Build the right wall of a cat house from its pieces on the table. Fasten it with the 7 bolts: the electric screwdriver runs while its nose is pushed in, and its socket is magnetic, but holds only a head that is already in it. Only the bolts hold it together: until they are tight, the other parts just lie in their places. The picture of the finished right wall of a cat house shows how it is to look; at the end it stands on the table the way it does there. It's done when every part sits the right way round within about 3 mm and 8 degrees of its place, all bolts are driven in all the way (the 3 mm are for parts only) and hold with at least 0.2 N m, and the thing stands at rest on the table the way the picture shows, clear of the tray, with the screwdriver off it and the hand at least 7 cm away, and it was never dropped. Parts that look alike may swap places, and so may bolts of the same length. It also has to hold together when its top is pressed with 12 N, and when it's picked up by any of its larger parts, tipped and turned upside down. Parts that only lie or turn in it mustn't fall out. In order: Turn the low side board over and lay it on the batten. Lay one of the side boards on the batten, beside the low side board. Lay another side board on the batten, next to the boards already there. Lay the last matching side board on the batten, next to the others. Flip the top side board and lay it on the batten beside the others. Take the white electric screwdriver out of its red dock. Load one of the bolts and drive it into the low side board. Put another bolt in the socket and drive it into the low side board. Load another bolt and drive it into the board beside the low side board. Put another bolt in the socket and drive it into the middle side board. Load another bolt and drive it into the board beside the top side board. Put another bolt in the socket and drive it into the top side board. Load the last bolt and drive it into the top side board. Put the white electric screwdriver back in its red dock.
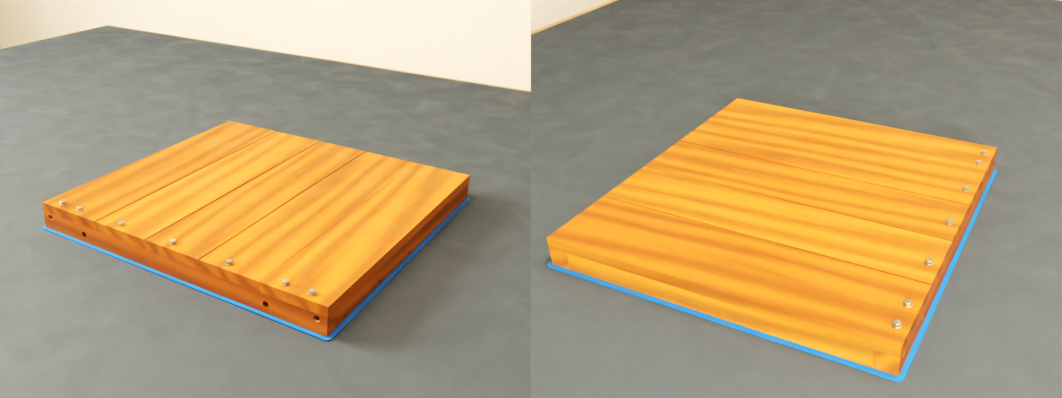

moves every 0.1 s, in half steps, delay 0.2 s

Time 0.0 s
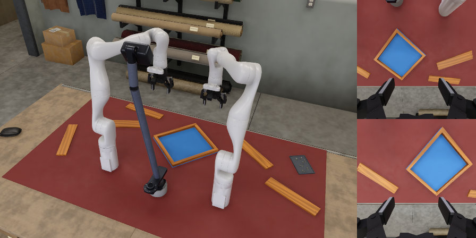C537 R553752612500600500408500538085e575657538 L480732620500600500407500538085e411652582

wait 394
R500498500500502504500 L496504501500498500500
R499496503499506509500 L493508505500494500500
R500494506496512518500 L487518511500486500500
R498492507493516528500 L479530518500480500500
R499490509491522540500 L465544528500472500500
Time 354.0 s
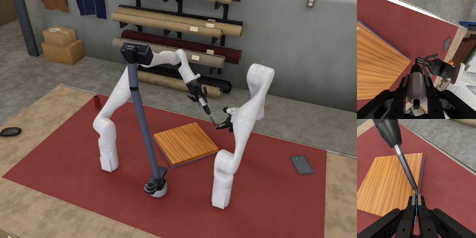C537 R567798621446573542579527555002e595669555 L544767643550574455577438485029e459679620

R496498501
R496496501
R496496500
R496498500
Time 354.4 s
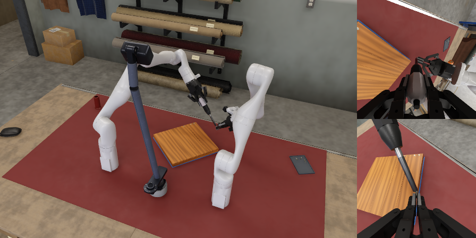C537 R566797621446573542579527555002e594669555 L544767643551574455577438485029e459679620

R497500499505494496500
R498500501511486490500
R501498502518480485500
R501498502519476482500
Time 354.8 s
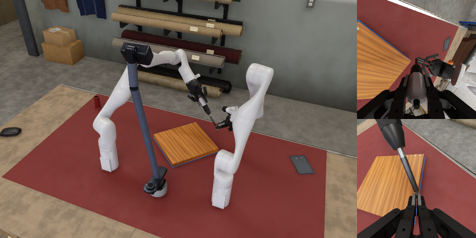C537 R566797621447574542578523558002e594669554 L544767643550574455577438485029e459679620

R503500503519476482500
R502498506516480486500
R503498503512488491500
R501496504505494496500
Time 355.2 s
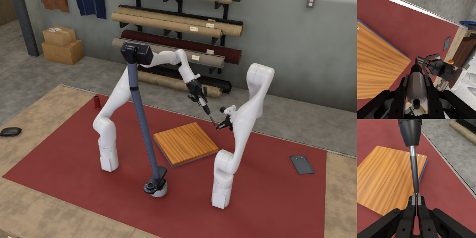C537 R566797622449575543568504573002e594668553 L544767643550574455577438485029e459680620

hold
hold
hold
hold
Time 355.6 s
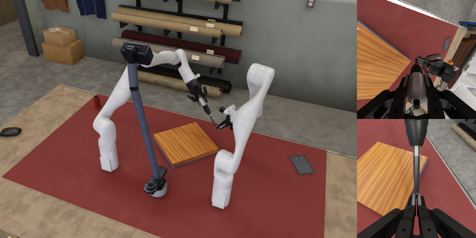C537 R567797622450575543566501575002e594668553 L544767643551574455577438485029e459679620

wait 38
R498500501500500500514
R498500501500500500506
hold
hold
hold
hold
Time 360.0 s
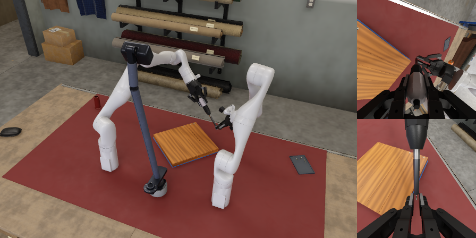C537 R566797623450575543566501575012e594668553 L544767643550574455577438485029e459679620

R502500499
R505496496
R511492494 L498498501
R521490488499504498500 L490500502501502502500
R534490483496506500500 L479500506503502503500
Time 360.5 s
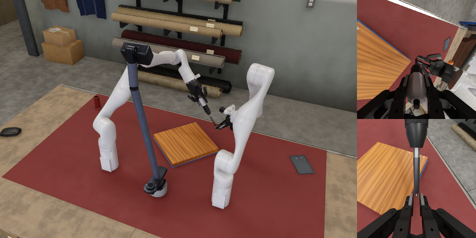C537 R567796622450575543566501575012e594667552 L544767643550574455577438485029e459679620

R553494476493510498500 L464500511505500507500
R571498472490514497500 L451502516508500510500e491484482
R586504466487518494500 L433506520510500516500
R596510467483520495500 L424506524513500517500
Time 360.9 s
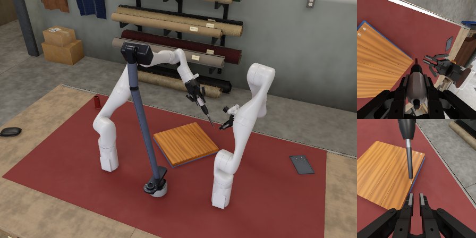C537 R574795619452576544569502572012e594666549 L540767644548576456579441483029e458678619

R603516466483522494500e504504505 L413506530514502520500
R607520467483524494497 L407506532517502522500
R605522466481524494500 L405508531515502522500
R608522464481524494500 L409508529517500522500
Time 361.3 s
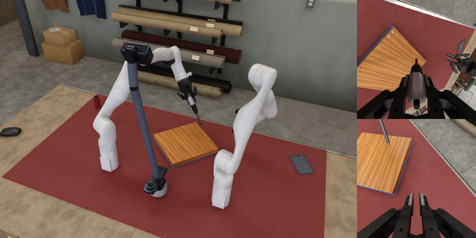C537 R596797611463583541581507559012e595666547 L522769650536586465586454478029e454673614

R607522467482524492506 L418510526514500520500
R607522467482524492514 L430510519513502517500
R605524466481524494500 L445510514509502514500
R605524466481524494500e520524531 L459512511506500511500
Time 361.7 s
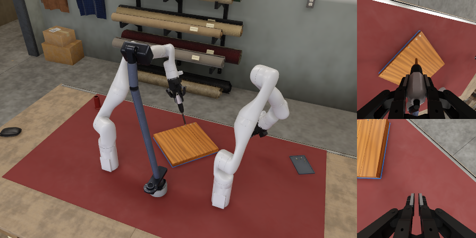C537 R619801604473589536590510543008e599669549 L503771656524594474591470473029e450669609

R605524466482524492485 L475514507505500507500
R602522464482524492500 L486516503
R606520463482524492500 L494514502501500502500
R606518465483524494500 L498512501
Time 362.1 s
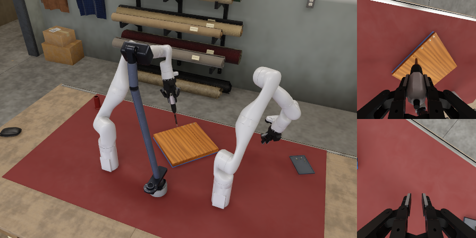C537 R640806596483595528596510525022e605674555 L496774658517596479593477472029e450668608

R605518468483524494500e530542536 L500510500
R607518467482524492500 L500508500
R605518468482524492500 L500506500
R605518466483524494500 L498504501
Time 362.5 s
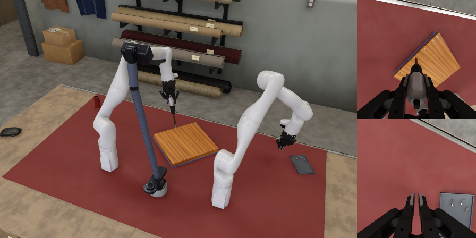C537 R660809589490598519599508508008e610680560 L495777658517596479593478472029e450669609

R596522467483522494500
R583526471485520495500
R564530478490516495500
R553530481492512495500e526546518
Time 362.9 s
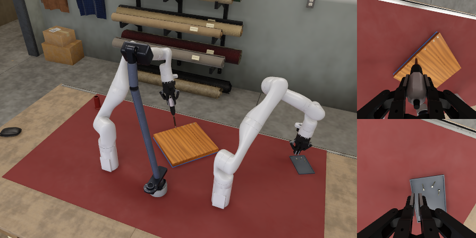C537 R684814582498600506599503489008e621694567 L495778658517596479593478472029e451669609

R534526488494508496500
R518522496
R510514498
R504510499499500498500
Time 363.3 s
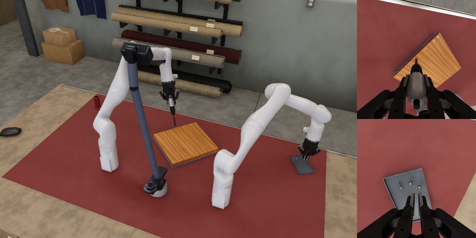C537 R693819578500600501598500481008e625701569 L495778658517596479593478472029e451669609

hold
R498502501
hold
hold
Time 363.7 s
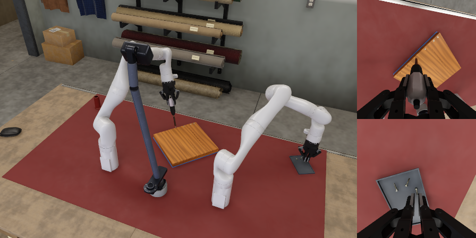C537 R694821578501600500598500480008e626703570 L495778658517596479593478472029e451669609

hold
hold
hold
hold
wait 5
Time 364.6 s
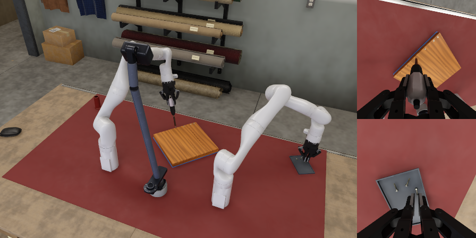C537 R694821578501600500598499480008e626703570 L495778658517596479593478472029e451669609

hold
hold
hold
hold
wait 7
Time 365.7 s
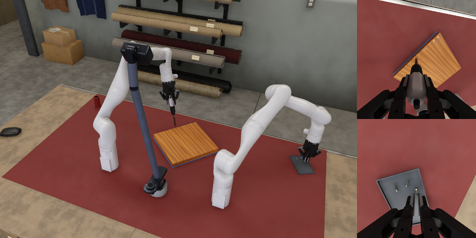C537 R694821578501600500598499480008e626703570 L495778658517596479593478472029e451669609

hold
hold
hold
hold
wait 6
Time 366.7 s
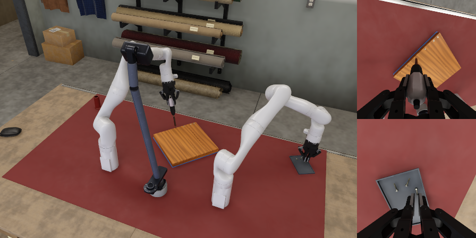C537 R694821578501600500598499480008e626703570 L495778658517596479593478472029e451669609

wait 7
L500500500
hold
L501502497
L501504497
L501506497
L500504500
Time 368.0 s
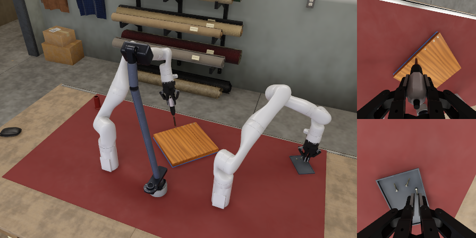C537 R694821578501600500598499480008e626703570 L495778658517596479593478472029e451669609

L499502503
hold
L497500503
hold
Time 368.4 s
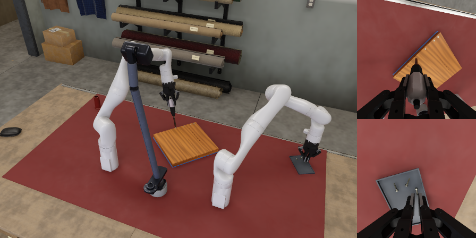C537 R694821578501600500598499480008e626703570 L495779658517596479593478472029e451669610

L502500499503500503500
L508498493508500505500
L513496483514500510500
L515494477517500513500
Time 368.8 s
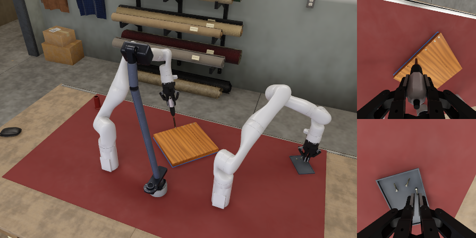C537 R694821578501600500598499480008e626703570 L495780658516597480593479471029e452669608

L518496474518500515500e522492443
L521496475518500515500
L519498476517500513500
L516498479514500510500
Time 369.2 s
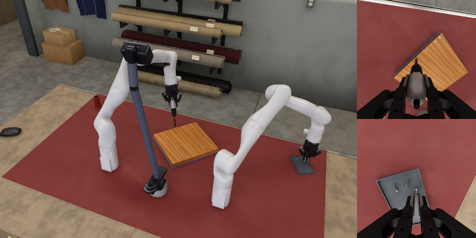C537 R694821578501600500598499480008e626703570 L499779653507599491595490470029e455667597

L512496485509500507500
hold
hold
L500500500
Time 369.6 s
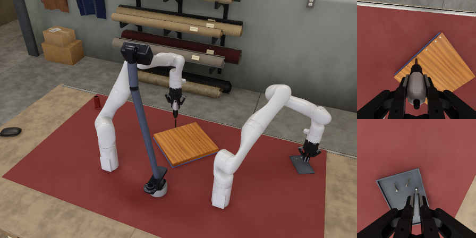C537 R694821578501600500598499480008e626703570 L502779649501600500595499469029e457667592

hold
hold
hold
hold
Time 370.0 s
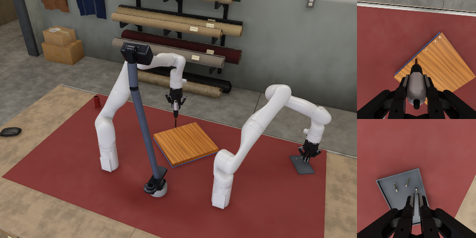C537 R694821578501600500598499480008e626703570 L502779649500600500595500469029e457667591

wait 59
R500500500500496500500
R500504500500486500500 L500502500
R501506497500478500500 L500506500
R501510497500478500500 L500510500
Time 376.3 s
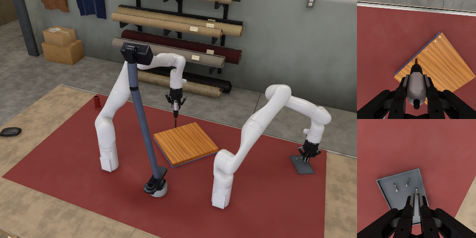C537 R694821578501600500599499485008e626703569 L502779649501600500595499469029e457667591

R502512499500482500500 L500508500
R502512499 L500508500
R501510497 L500510500
R500506500 L500512500
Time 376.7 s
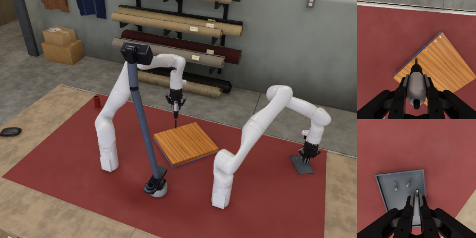C537 R694824578501600500600499497008e627703568 L502780649501600500595499469029e458667592

L499512498
L499514498
L499514498
R499504503501500502492
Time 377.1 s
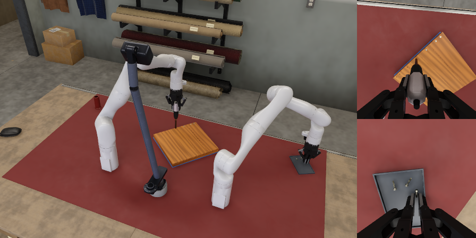C537 R695824578501600500600499497008e627703568 L502781649500600500595499469029e458667592

hold
hold
R496504501498500501500
hold
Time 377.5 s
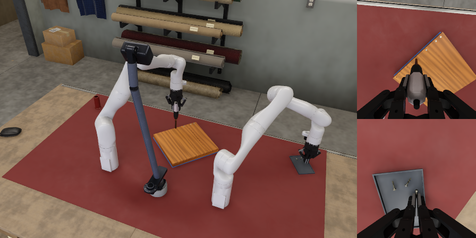C537 R695824578500600501600500497002e628704568 L502781649500600500595500469029e458667592

hold
hold
R499498498
R500492500 L500512500
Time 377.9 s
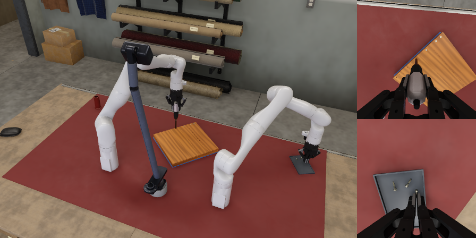C537 R695824578501600500600499497001e628704568 L502781649500600500595500469029e458667592

R501484502
R501478504
R501484502
hold
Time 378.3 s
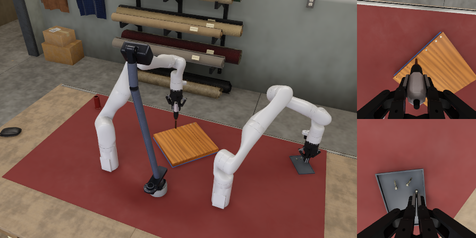C537 R694822578500600500600500497001e627703568 L502781649500600500595500469029e459668592

hold
L497510499
hold
hold
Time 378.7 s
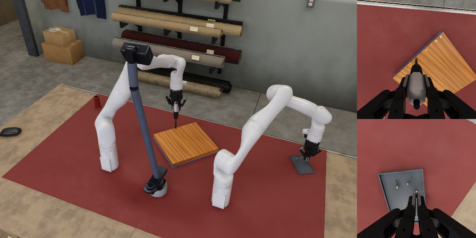C537 R694821578500600500600500497001e627702568 L502782649500600500595500469029e459668592

hold
L499512498
hold
hold
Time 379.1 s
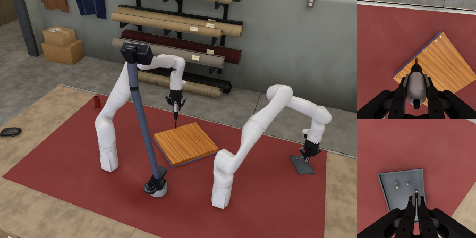C537 R694821578500600500600500497001e627702568 L502782649501600500595499469029e458667592

L500510500
L500512500
hold
hold
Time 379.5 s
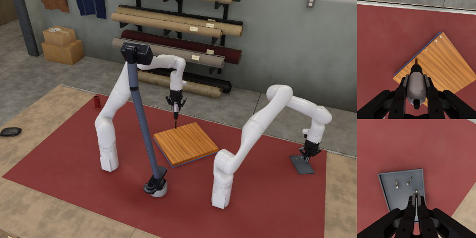C537 R694821578500600500600500497001e627702568 L502782649500600500595500469029e459668592

hold
hold
L500512500
hold
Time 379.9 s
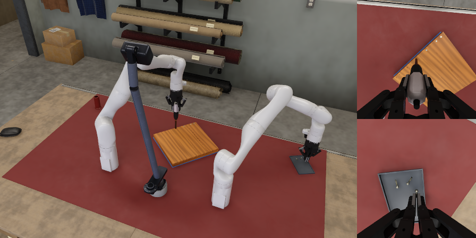C537 R694821578500600500600500497001e627702568 L502782649500600500595499469029e459668592

hold
hold
hold
L499512498
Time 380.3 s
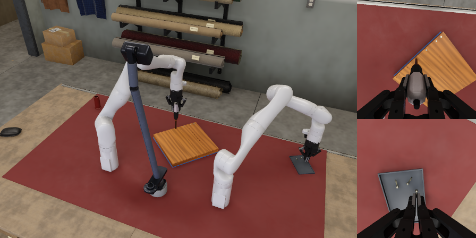C537 R694821578500600500600500497001e627702568 L502782649500600499595500469029e459668593

hold
hold
hold
hold
